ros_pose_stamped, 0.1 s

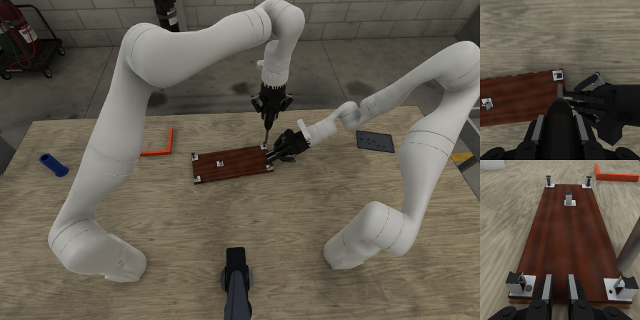R 432 -163 37, -15 86 -49, 98 17 0, 13. L 478 -136 219, 0 -1 -100, 0 -100 1, 28. Camera -90 -4 813, 55 -3 -84, -5 -100 0
right_pose: {position: {x: 0.4319, y: -0.1628, z: 0.0370}, orientation: {x: -0.555, y: -0.663, z: -0.324, w: 0.384}}
right_gripper: {position: 0.0133}
left_pose: {position: {x: 0.4783, y: -0.1364, z: 0.2193}, orientation: {x: 1.000, y: -0.001, z: 0.001, w: 0.005}}
left_gripper: {position: 0.0281}

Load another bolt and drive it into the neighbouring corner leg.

right_pose: {position: {x: 0.4326, y: -0.1629, z: 0.0351}, orientation: {x: -0.556, y: -0.664, z: -0.324, w: 0.381}}
right_gripper: {position: 0.0130}
left_pose: {position: {x: 0.4791, y: -0.1390, z: 0.2113}, orientation: {x: 1.000, y: -0.001, z: 0.002, w: 0.000}}
left_gripper: {position: 0.0000}
